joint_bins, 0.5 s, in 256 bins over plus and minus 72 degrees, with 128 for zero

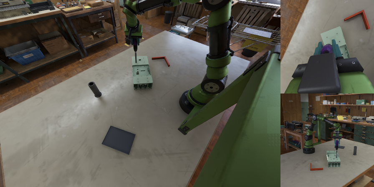R joints -8 23 7 86 -54 72 58, 509 17 225, 32 -38 -86, -77 -64 0, 31. Camera 31 449 536, 41 -41 -81, -71 -71 0

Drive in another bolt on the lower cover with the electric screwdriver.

130 130 127 120 128 133 120 0
